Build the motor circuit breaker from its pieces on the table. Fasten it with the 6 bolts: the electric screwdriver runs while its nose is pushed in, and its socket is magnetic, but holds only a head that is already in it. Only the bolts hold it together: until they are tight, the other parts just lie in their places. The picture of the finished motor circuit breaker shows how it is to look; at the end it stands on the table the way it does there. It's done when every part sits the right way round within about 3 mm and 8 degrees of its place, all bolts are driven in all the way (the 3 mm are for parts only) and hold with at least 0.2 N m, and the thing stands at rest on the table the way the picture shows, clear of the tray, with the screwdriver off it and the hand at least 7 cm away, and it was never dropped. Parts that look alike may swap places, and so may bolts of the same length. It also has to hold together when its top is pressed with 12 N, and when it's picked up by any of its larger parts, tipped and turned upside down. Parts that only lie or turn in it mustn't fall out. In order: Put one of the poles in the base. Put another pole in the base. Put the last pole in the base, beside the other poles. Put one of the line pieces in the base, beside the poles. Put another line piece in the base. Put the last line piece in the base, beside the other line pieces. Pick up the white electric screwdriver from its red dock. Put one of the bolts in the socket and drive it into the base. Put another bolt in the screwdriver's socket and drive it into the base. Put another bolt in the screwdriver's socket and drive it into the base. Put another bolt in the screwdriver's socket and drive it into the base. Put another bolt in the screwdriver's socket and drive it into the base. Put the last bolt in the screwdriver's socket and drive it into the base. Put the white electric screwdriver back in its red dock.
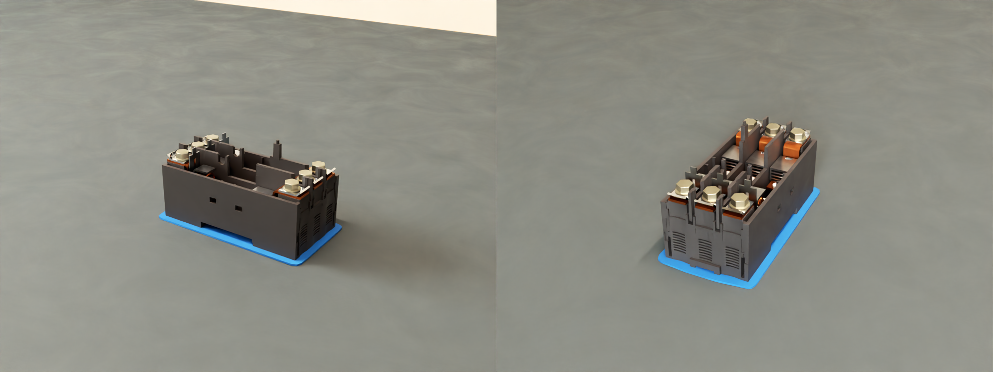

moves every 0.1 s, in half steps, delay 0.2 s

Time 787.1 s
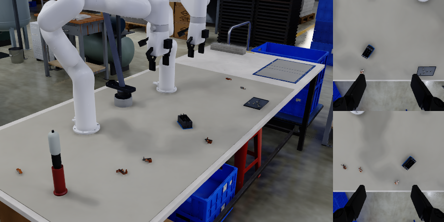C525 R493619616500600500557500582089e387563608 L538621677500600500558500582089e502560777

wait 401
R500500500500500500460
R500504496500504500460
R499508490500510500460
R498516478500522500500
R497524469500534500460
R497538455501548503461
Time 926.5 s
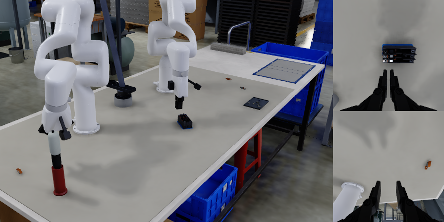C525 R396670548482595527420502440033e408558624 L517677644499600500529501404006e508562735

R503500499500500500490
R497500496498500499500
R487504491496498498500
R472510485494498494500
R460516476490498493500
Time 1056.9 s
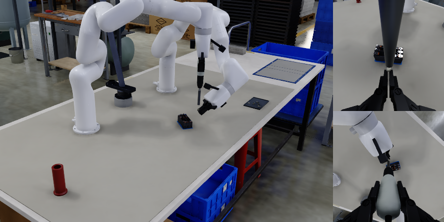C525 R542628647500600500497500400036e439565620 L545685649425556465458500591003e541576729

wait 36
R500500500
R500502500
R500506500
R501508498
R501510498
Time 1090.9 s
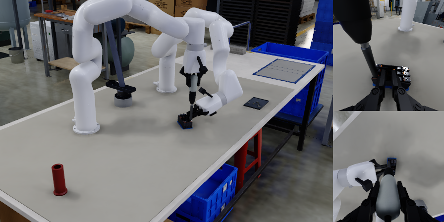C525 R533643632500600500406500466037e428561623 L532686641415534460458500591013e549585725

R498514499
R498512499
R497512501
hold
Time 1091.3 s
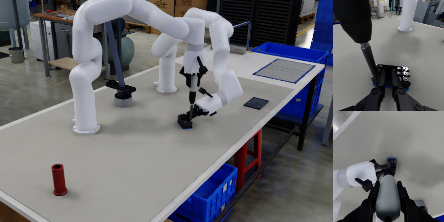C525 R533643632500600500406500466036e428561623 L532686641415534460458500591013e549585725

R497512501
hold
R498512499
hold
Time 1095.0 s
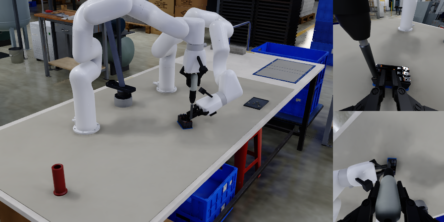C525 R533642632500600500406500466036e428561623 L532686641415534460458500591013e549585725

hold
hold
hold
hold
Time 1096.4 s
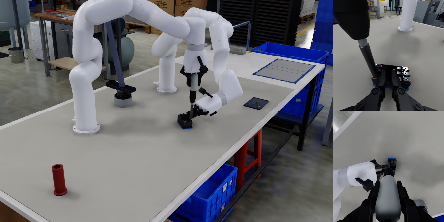C525 R533642632500600500406500466036e428561623 L532686641415534460458500591013e549585725

hold
hold
hold
R498512499
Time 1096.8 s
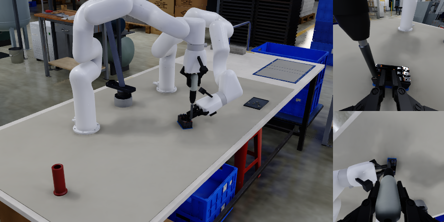C525 R533643632500600500406500465036e428561623 L532686641415534460458500591013e549585725

hold
R498514499
hold
hold
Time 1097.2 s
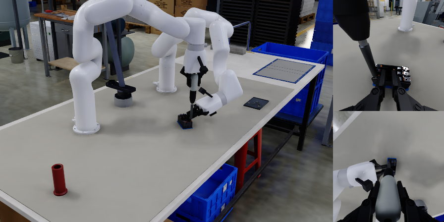C525 R533643632500600500406500465036e428561623 L532686641415534460458500591013e549585725

hold
R497512501
hold
hold
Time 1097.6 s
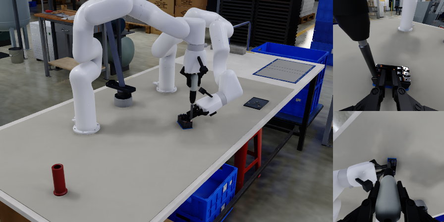C525 R533643632500600500406500466036e428561623 L532686641415534460458500591013e549585725

R497514501
hold
hold
hold
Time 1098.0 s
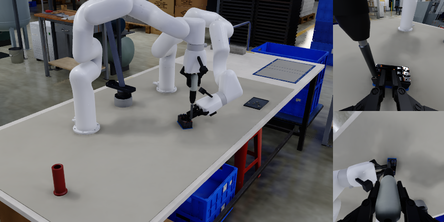C525 R533643632500600500406500466036e428561623 L532686641415534460458500591013e549585725

hold
hold
hold
hold
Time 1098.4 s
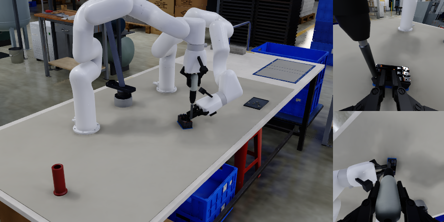C525 R533643632500600500406500465036e428561623 L532686641415534460458500591013e549585725

hold
hold
R498514499
hold
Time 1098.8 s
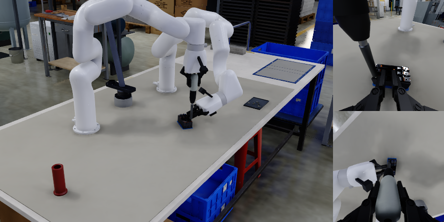C525 R533643632500600500406500466036e428561623 L532686641415534460458500591013e549585725

hold
hold
hold
hold
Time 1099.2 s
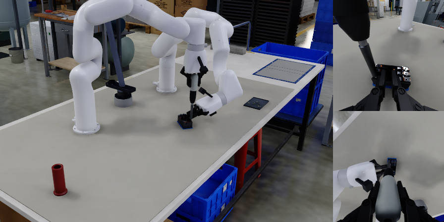C525 R533643632500600500406500465036e429561623 L532686641415534460458500591013e549585725

hold
R497512501
hold
hold
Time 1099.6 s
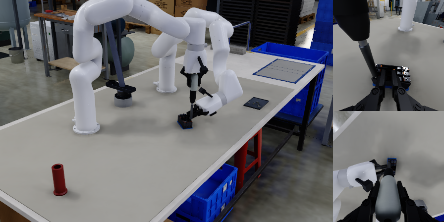C525 R533643632500600500406500465036e428561623 L532686641415534460458500591013e549585725

hold
hold
hold
hold
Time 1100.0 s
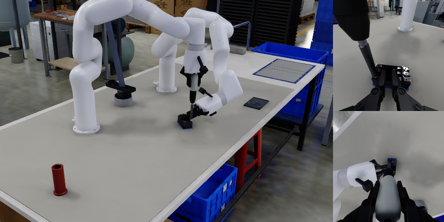C525 R533643632500600500406500466036e428561623 L532686641415534460458500591013e549585725

hold
hold
hold
hold
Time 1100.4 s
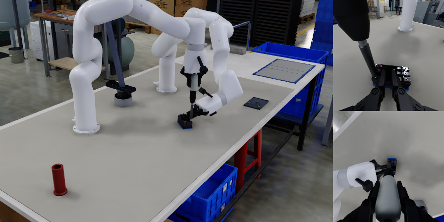C525 R533643632500600500406500466036e428561623 L532686641415534460458500591013e549585725

hold
hold
hold
hold
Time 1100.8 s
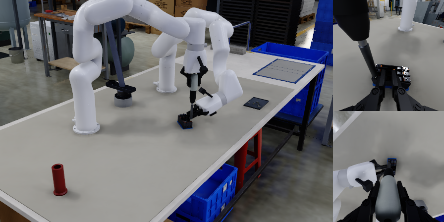C525 R533643632500600500406500466036e428561623 L532686641415534460458500591013e549585725

R500508500
hold
hold
hold
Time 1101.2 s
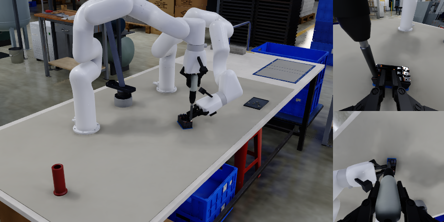C525 R533643632500600500406500465036e429561623 L532686641415534460458500591013e549585725

hold
hold
R500510500
R500512500
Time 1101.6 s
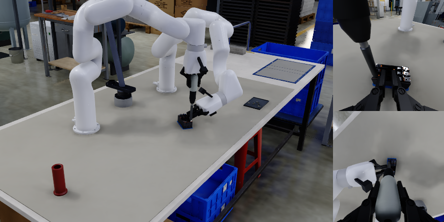C525 R533643632500600500406500465036e428561623 L532686641415534460458500591013e549585725

hold
hold
R497512501
hold
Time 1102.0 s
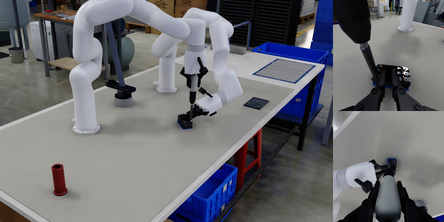C525 R533644632499600500406499466036e429561623 L532686641415534460458500591013e549585725

hold
hold
R500512500
hold
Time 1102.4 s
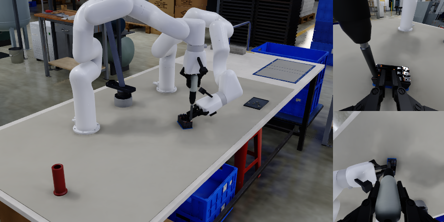C525 R533644632500600500406500466036e428561623 L532686641415534460458500591013e549585725

R498514499
hold
hold
hold
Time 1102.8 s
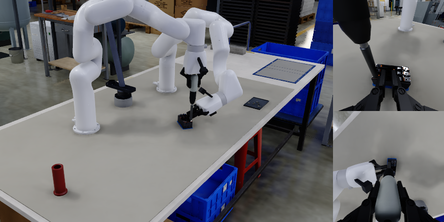C525 R533644632500600500406500466036e428561623 L532686641415534460458500591013e549585725

hold
hold
hold
hold
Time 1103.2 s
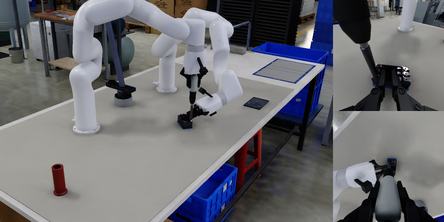C525 R533644632500600500406500466036e429561623 L532686641415534460458500591013e549585725

hold
hold
hold
hold
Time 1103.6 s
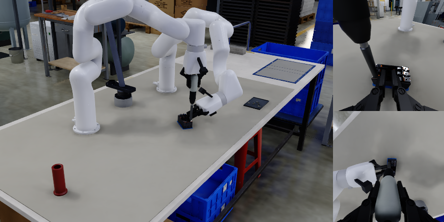C525 R533644632500600500406500466036e429561623 L532686641415534460458500591013e549585725

R499512502
hold
hold
hold
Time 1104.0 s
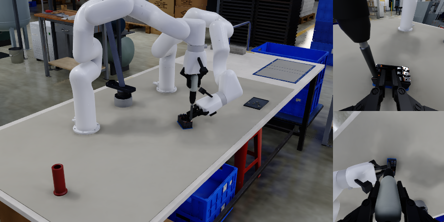C525 R533644632499600500406499466036e429561623 L532686641415534460458500591013e549585725

hold
hold
R497512501
L500502500
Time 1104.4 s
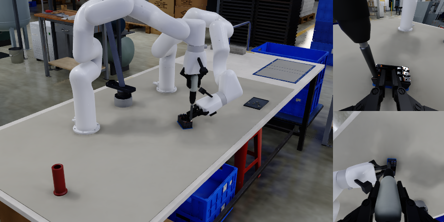C525 R533644632500600499406499466036e429561623 L532686641415534460458500591013e549585725

R500508500
R502506501 L500504500
R500502500
R499498502
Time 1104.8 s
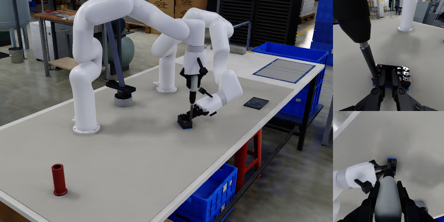C525 R533644632500600500406500466036e429561623 L532687641415534460458500591013e549585725

R499492502
R497484501
R500474500
R502464501
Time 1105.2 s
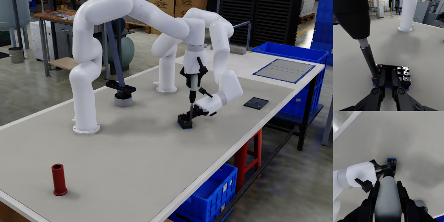C525 R533643632500600500406500466036e428561623 L532687641414533460458500591013e549585725

R500468500
R502472501
R500486500
hold
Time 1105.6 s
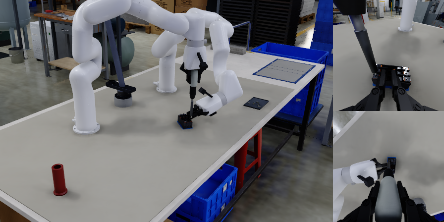C525 R533637632500600500406501466036e427561623 L532687641414533460458500591013e549585725

hold
hold
hold
hold
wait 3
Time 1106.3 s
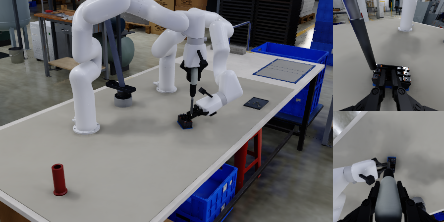C525 R533636632500600500406500466036e427560623 L532687641414533460458500591013e549585725

hold
hold
hold
hold
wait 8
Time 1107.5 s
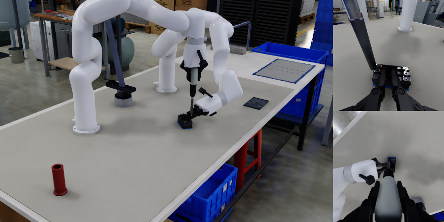C525 R533636632500600500406500466036e427560623 L532687641414533460458500591013e549585725

hold
hold
hold
hold
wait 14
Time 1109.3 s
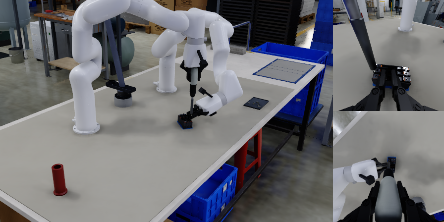C525 R533636632500600500406500466036e427560623 L532687641414533460458500591013e549585725

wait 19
L499500502
L501496503
L505488503
L515480506
L527474513500502496500
L538474523501504489500
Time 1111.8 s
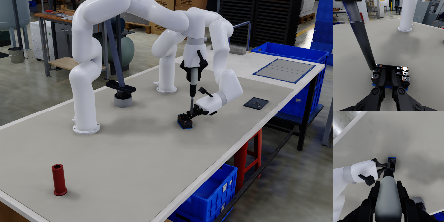C525 R533636632500600500406500466036e427560623 L532686642414534461458500591013e548584725

L551474532502506483500
R502496501 L566480542503506477500
R503490504500494500500 L578484549505508471500
R505480507500484500500 L583490556505512466500
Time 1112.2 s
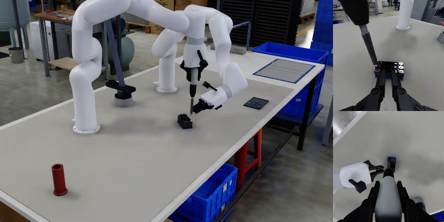C525 R533636632500600500406500466036e427560623 L540680646416540463460502592013e546580729

R508470511500472500500 L584496559506514464500
R511464517500462500500 L587500563507512463500
R515460522500448500500 L587496558507512463500
R517460527500438500500 L588496559507512463500
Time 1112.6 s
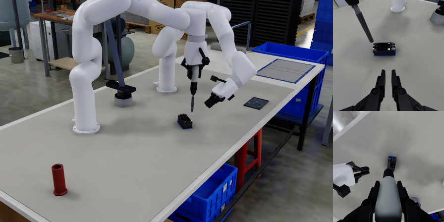C525 R534632634500600500411500455036e427561623 L557678658426560470468508594013e542575734

R519470528500434500500 L584498559507512463500
R519482533500430500500 L583500561507512463500
R519496536500430500500 L585504562508512461500
R518504530500436500500 L586506560508512461500
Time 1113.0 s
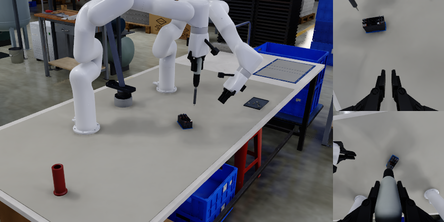C525 R537625639500600500438500422036e431562623 L576677671443579478479511597013e539571738

R514512524500446500500 L586508560507512463500
R512512516500458500500 L586510560507512463500
R509510512500470500500 L588514561507512463500
R505508507500482500500 L587512558506512460500
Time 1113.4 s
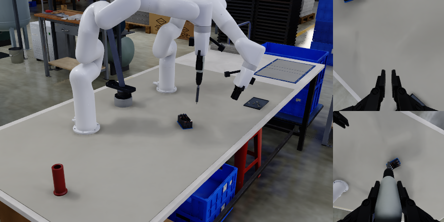C525 R541626646499600500481500402036e437564623 L595678684466593486491511599013e536568740

R503502504 L587512558506510460500
L586514556507512463500
R500500500500500500500 L583516556507512463500
L576516553505510466500e507506495
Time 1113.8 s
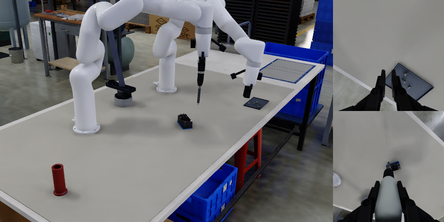C525 R542628648500600500496500400036e439565623 L614681697492599492502508600013e536568742

L565514544505508471500
L551512532504506475500
L532512522502504483500
L520508513501504489500
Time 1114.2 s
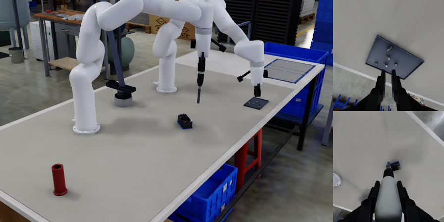C525 R542628648500600500497500400036e439565623 L631683708515599496510502599013e538569742

L509504505
hold
hold
hold
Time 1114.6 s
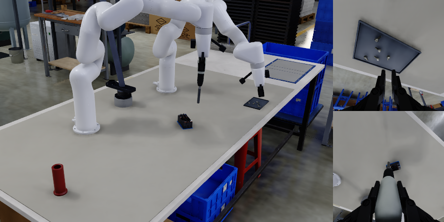C525 R542628648500600500496500400036e439565623 L635685712524597497513500599013e539570742

hold
hold
hold
hold
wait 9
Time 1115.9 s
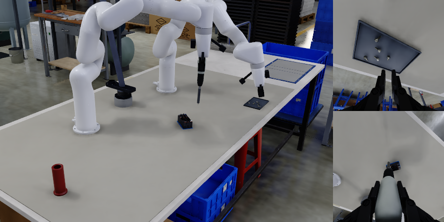C525 R542628648500600500496500400036e439565623 L635685712524597497513500599013e539570742

hold
hold
hold
hold
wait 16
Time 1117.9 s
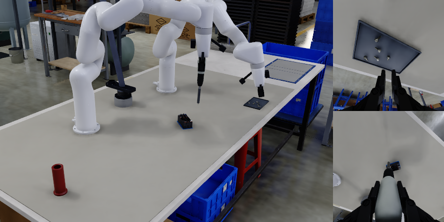C525 R542628648500600500496500400036e439565623 L635685712524597497513500599013e539570742

hold
hold
hold
hold
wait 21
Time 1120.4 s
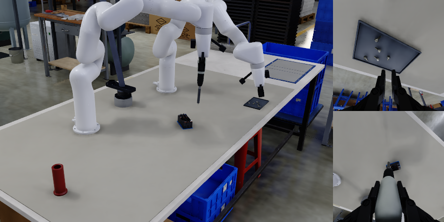C525 R542628648500600500496500400036e439565623 L635685712524597497513500599013e539570742

hold
hold
hold
hold
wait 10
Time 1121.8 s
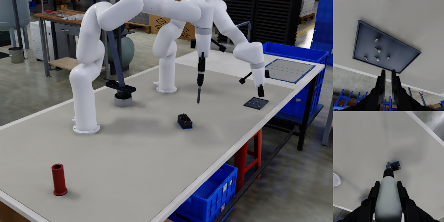C525 R542628648500600500496500400036e439565623 L635685712524597497513500599013e539570742

hold
hold
hold
hold
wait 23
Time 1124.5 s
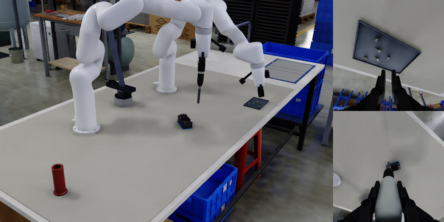C525 R542628648500600500496500400036e439565623 L635685712524597497513500599013e539570742

hold
hold
hold
hold
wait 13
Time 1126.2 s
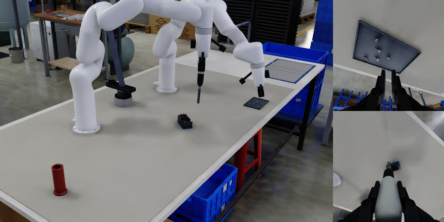C525 R542628648500600500496500400036e439565623 L635685712524597497513500599013e539570742

hold
hold
hold
hold
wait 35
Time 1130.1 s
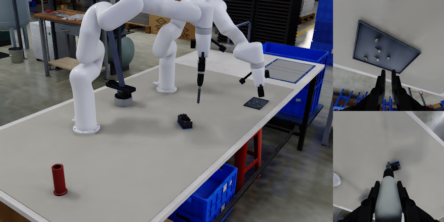C525 R542628648500600500496500400036e439565623 L635685712524597497513500599013e539570742

hold
hold
hold
hold
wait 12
